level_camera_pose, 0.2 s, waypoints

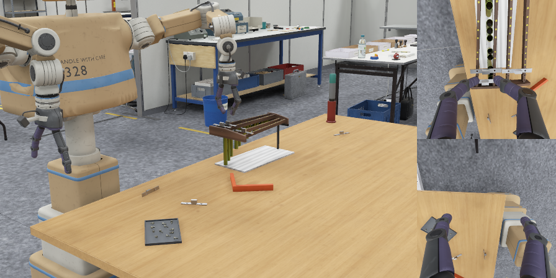R -427 425 1341, -8 100 6, -77 -10 63, 126, tips 0 -74 146, 0 74 147. L 60 434 1924, 0 100 0, 72 0 -69, 26, tips 0 21 146, 0 -21 147. Base. Camera 640, -1 27 96, 100 3 0
R393606585492600506423490563126t500500500i500500500 L515608731500600500572500431026t500500500i500500500 B500500500

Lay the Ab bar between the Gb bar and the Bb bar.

B508502444
